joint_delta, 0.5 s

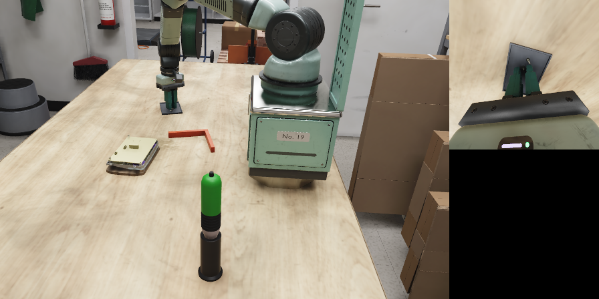R joints 29 68 -23 83 38 37 -23, 397 -408 18, 0 0 -100, 73 68 0, 12. Camera 110 936 563, 5 -88 -47, -100 -7 3

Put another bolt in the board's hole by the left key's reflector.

R501504502498500497500499
